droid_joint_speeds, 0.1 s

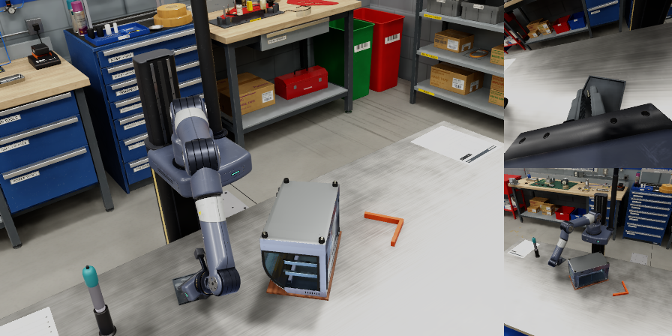R joints 22 91 49 -31 94 -23, 398 -258 23, -83 -23 -51, -27 96 0, 13. Torso joints 590. Base. Camera 1556 -665 1088, -75 44 -50, 55 83 -9

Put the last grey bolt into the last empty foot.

[0.02, 0.03, -0.01, -0.01, -0.02, 0.00, 0.88, 0.000, 0.000, 0.000, 0.00]
